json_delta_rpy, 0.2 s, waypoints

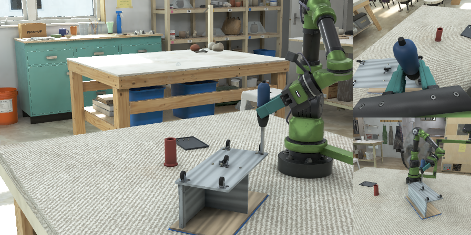R 260 114 248, 57 -63 -53, -74 -67 0, 32. Camera 1087 1149 540, -46 -85 -23, -88 48 -2

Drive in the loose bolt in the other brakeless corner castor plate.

{"arm": {"position": {"x": -0.5, "y": 0.0, "z": -2.4}, "rotation": {"roll": 0.4, "pitch": 0.0, "yaw": 0.1}, "grip": 0.00}}
